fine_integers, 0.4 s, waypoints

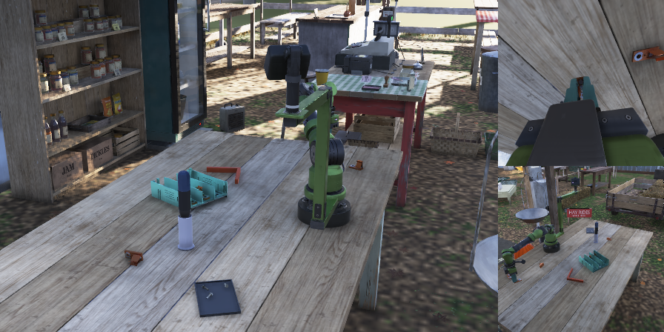R 125 -559 77, 0 -1 -100, -91 41 -1, 12. Camera -346 1702 771, 32 -89 -33, -94 -34 1
12523,-55853,7677,16997,-26416,110,1158

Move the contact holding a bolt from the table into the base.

20413,-41659,11539,22094,-22291,18,19
